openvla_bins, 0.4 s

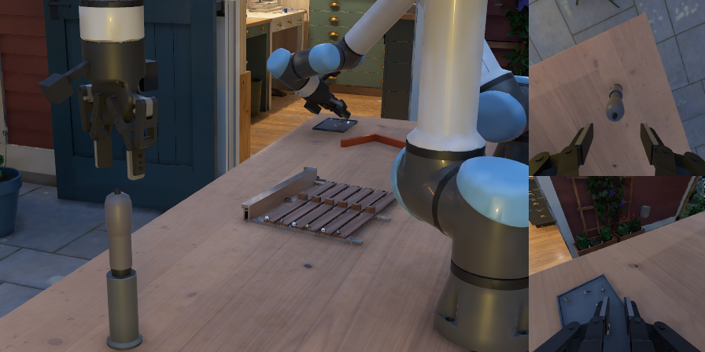R 225 -190 2193, 66 43 61, 57 25 -79, 20. L -183 -23 939, -1 96 29, -71 -21 67, 63. Camera 513, 1 -96 -29

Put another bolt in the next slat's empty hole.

128 132 130 128 128 128 61 128 128 128 128 128 128 187
